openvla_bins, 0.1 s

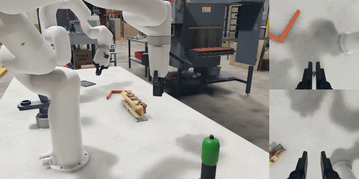R 83 -6 787, 2 96 29, -27 28 -92, 26. L -233 -117 1468, -19 95 -27, -87 -28 -41, 6. Camera 1201, -1 -96 -29

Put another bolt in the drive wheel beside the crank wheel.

128 128 128 128 128 128 74 139 132 114 117 135 129 17
